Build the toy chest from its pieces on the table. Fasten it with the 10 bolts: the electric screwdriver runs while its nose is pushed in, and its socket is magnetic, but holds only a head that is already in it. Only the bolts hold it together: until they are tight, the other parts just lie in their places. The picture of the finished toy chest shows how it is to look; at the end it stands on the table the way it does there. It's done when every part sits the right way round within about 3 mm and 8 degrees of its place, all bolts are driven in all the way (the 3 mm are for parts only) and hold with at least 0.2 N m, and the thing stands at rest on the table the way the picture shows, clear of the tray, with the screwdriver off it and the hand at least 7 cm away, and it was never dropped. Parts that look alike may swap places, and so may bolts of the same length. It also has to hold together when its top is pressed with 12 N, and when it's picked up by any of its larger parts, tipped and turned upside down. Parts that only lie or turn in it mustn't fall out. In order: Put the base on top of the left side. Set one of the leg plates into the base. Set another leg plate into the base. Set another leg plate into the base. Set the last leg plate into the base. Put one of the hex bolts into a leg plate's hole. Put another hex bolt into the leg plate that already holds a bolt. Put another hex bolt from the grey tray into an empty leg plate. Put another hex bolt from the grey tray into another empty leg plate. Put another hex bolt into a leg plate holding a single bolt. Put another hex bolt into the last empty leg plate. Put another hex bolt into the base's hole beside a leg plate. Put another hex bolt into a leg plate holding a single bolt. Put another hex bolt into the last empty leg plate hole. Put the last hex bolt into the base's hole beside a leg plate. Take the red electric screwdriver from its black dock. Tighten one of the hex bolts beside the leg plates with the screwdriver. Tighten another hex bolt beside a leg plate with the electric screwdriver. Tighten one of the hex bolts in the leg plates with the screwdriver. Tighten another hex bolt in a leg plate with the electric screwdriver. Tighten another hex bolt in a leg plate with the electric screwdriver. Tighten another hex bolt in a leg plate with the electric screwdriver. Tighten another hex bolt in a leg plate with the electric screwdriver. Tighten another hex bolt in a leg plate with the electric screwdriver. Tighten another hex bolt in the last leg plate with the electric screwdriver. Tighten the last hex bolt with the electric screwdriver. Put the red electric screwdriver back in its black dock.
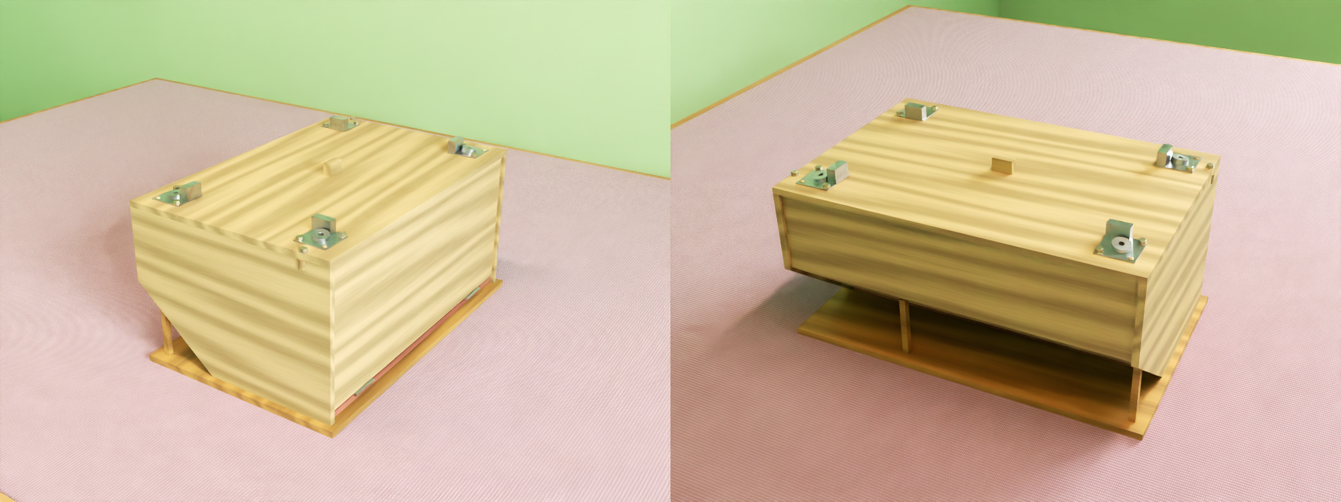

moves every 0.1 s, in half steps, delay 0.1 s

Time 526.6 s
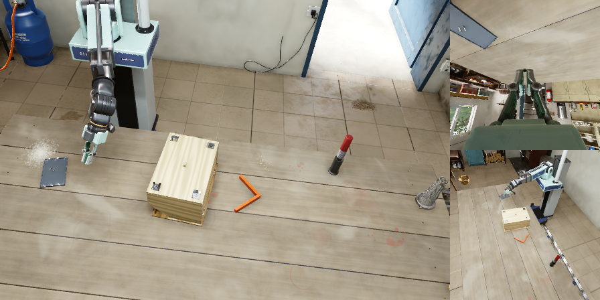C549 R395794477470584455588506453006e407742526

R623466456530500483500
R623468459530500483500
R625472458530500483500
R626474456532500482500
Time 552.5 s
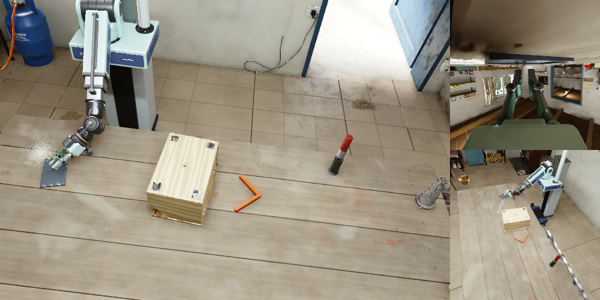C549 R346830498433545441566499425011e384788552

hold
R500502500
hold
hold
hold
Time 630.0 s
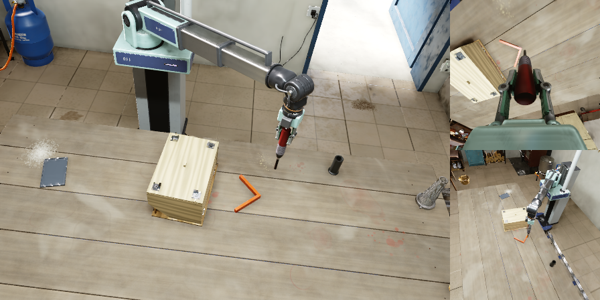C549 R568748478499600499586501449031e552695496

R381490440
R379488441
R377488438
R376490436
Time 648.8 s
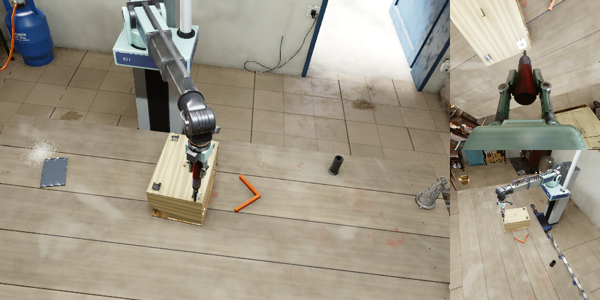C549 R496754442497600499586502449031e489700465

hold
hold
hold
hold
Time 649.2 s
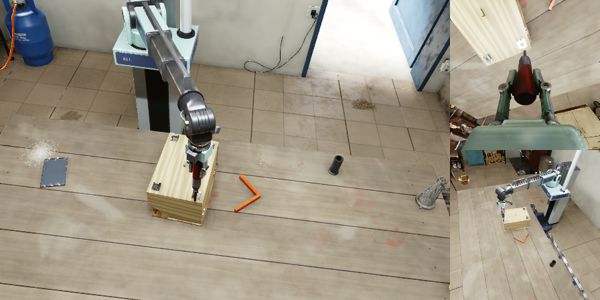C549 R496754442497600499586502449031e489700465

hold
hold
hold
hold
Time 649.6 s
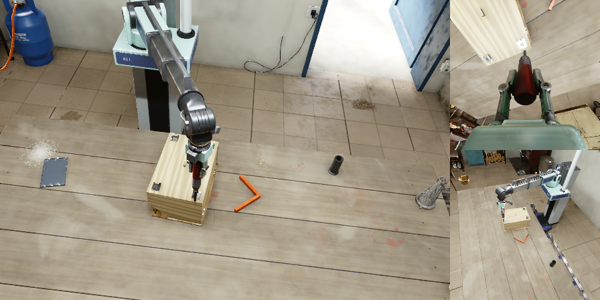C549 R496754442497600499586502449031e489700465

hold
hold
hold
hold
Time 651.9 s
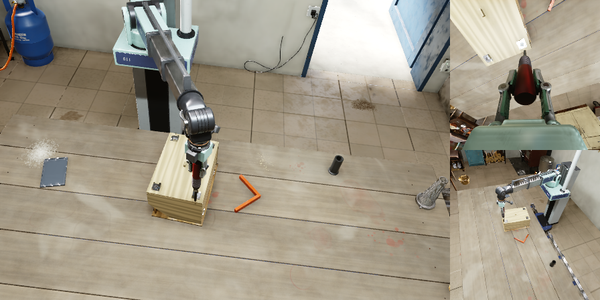C549 R496753442498600499586501449031e489699465

R502488506
R503490508
hold
hold
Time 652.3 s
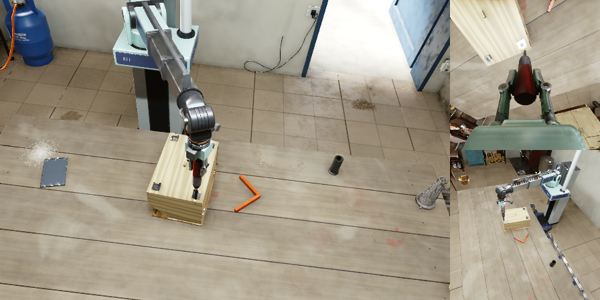C549 R496752443498600499586501449031e489698465

hold
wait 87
R496498501500500497500
R488498497501500494500
R475498493503500488500
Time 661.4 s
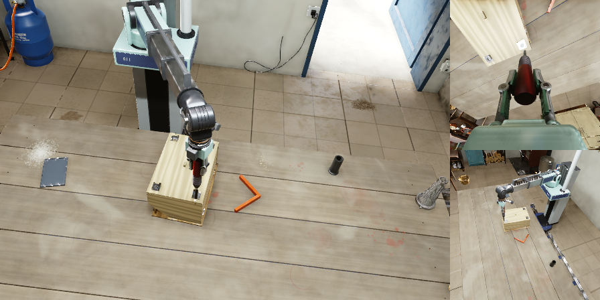C549 R496752443499600499586500449031e488698465

R466496490506500481500
R461496491507500478500
R464498491506500481500
R477498495505500487500
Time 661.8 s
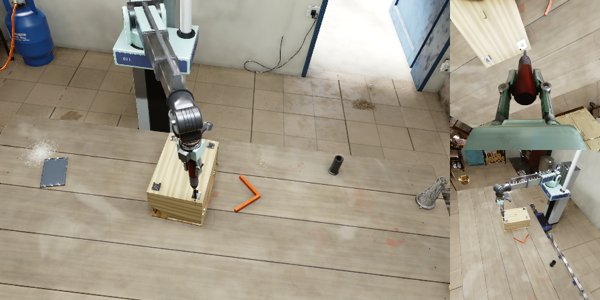C549 R490752442509600502585493448031e477698462

R488498497
R496498498500500497500
hold
hold
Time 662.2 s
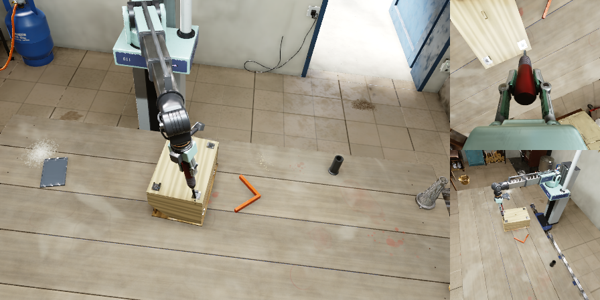C549 R488752441514599504585490448031e474699461

hold
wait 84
R499502498
R499506496
R499508496
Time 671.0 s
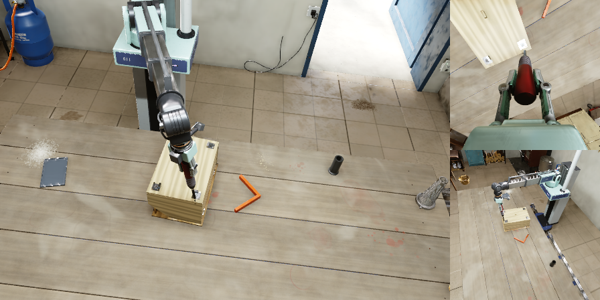C549 R488752441514599503585490448031e474699461

R500506497
R500504500
R500502500
R500502500
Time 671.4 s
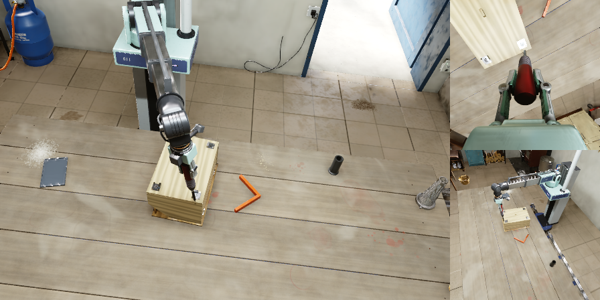C549 R488754440514599503585490448031e474700461

R500502500
hold
hold
hold
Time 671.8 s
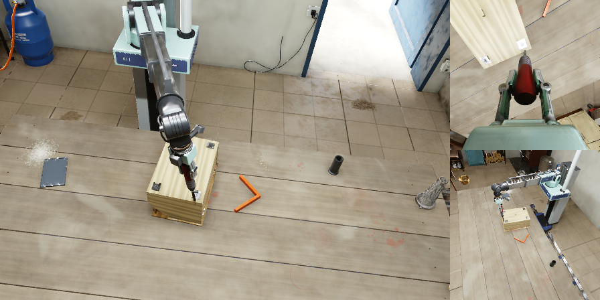C549 R488754440514599503585490448031e474701461

hold
hold
hold
hold
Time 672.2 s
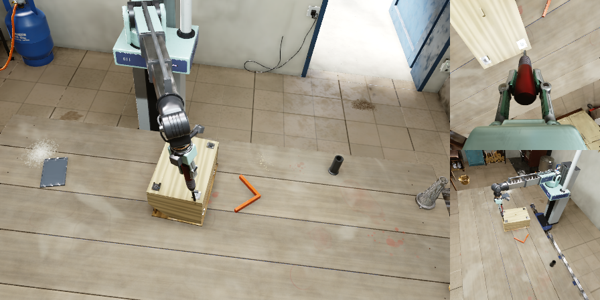C549 R488754440514599503585490448031e474701461

hold
hold
hold
R500500500500504500500
R500500500503518500500
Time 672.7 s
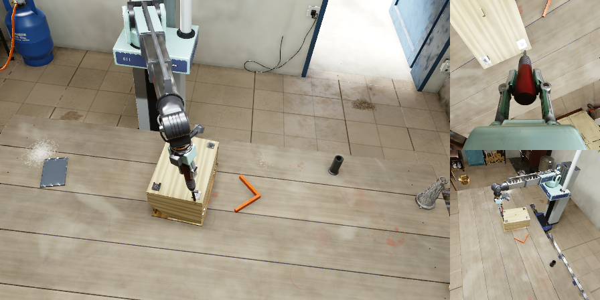C549 R488754440514599503585490448031e474701461

R500502500506532501500
R500502500507542503500
R500502500507546503500
R502500499508548504500
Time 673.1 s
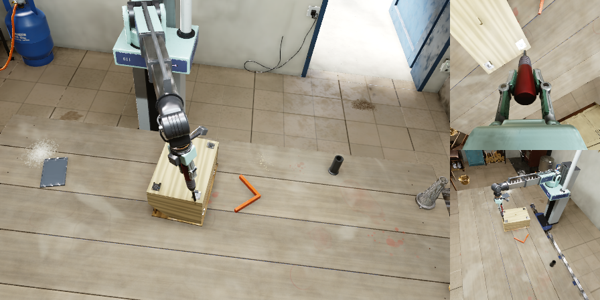C549 R488754441514599503572492431031e474701461

R502500499508548504500
R502502499508548504500
R501502502507546503500
R500502500507546503500
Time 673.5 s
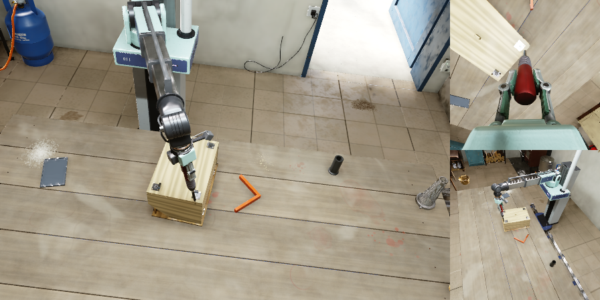C549 R489754441513599504550497413031e474701461

R500502500507546503500
R502502499507546503500
R502502499507546503500
R502502499507546503500
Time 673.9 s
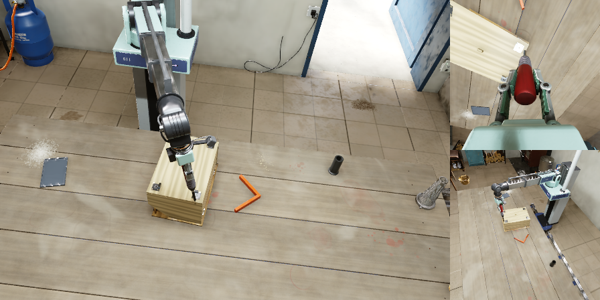C549 R489754441513599504528500404031e474701461

R500502500507548503500
R500502500507548503500
R500502500507542503500
R502500499504528502500
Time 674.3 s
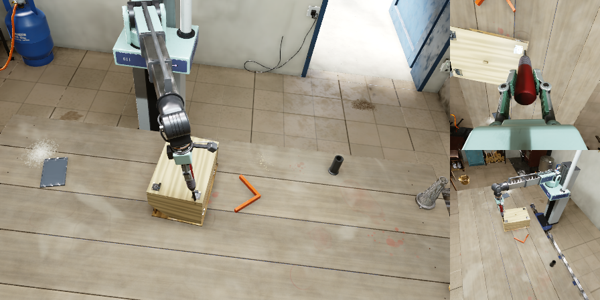C549 R490754441513599505498505400031e474701461

R506498501502514503500
R515498504497504510500
R529496509494500516500
R538496512492500523500
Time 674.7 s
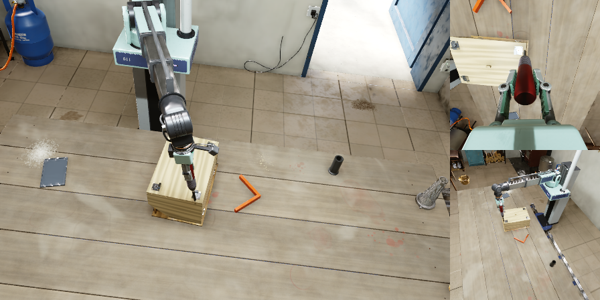C549 R491754441511599504492505400031e476700461

R538498512493500522500
R525500507
R512502503499500506500
R503504500
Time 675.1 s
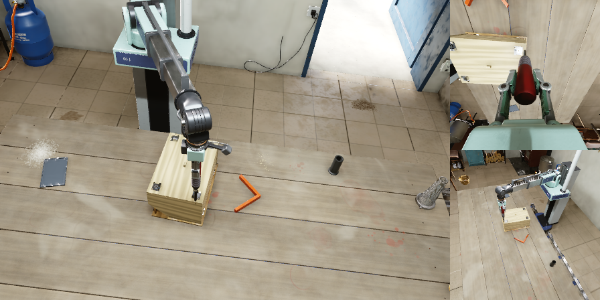C549 R497754443499600501491501400031e487700465

hold
hold
hold
hold
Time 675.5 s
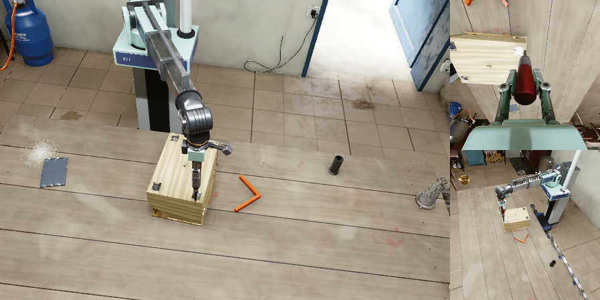C549 R497754443499600501491500400031e488700465

hold
hold
hold
hold
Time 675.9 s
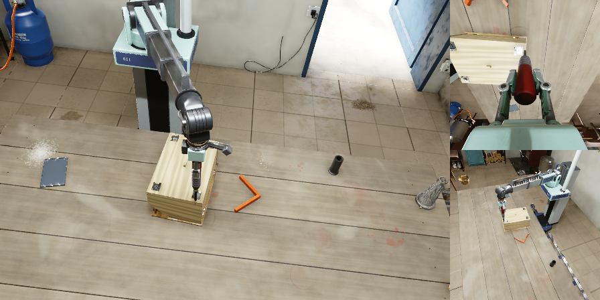C549 R497754443499600501491500400031e488700465

hold
hold
hold
hold
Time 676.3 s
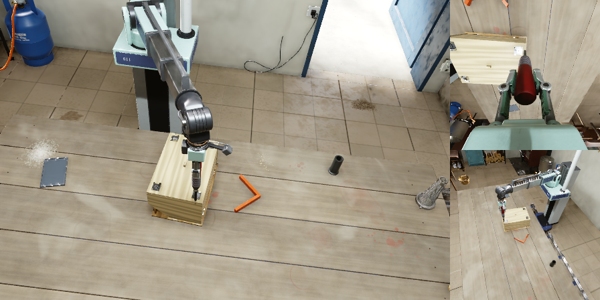C549 R497754443499600501491500400031e488700465

hold
hold
hold
hold
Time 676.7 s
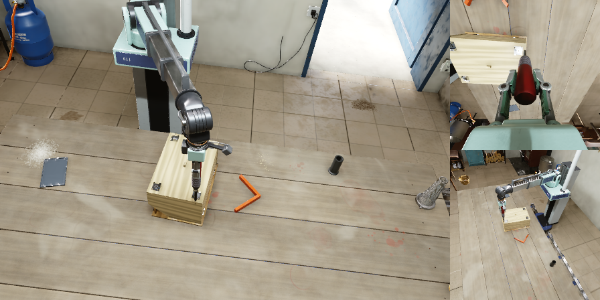C549 R497754443499600501491500400031e488700465

hold
hold
hold
hold
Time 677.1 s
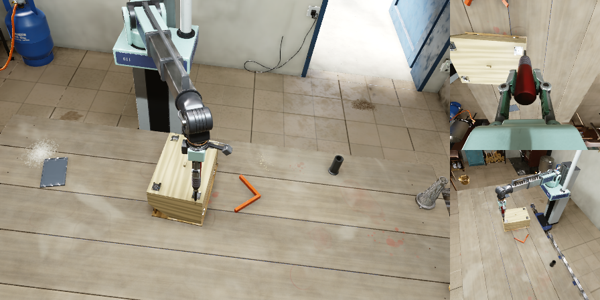C549 R497754443499600501491500400031e488700465

hold
hold
hold
hold
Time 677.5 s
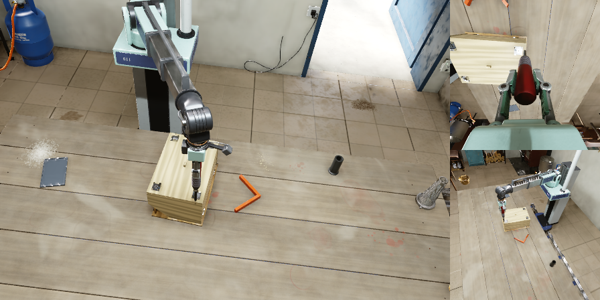C549 R497754443499600501491500400031e488700465

hold
hold
hold
hold
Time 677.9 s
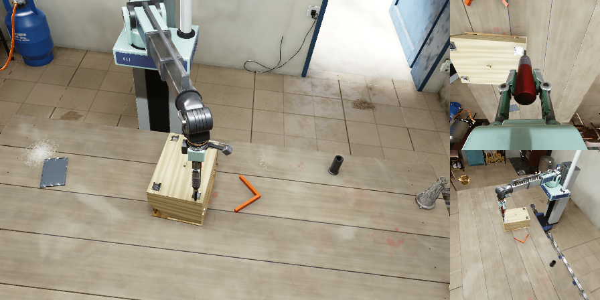C549 R497754443499600501491500400031e488700465

hold
hold
hold
hold
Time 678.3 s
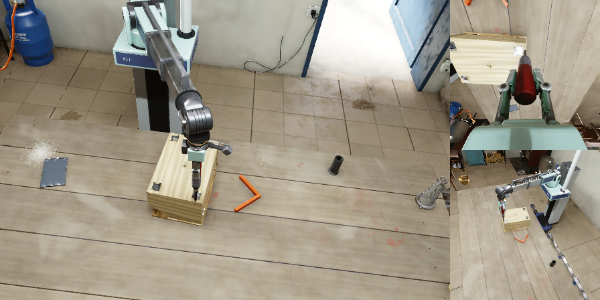C549 R497754443499600501491500400031e488700465

hold
hold
hold
hold
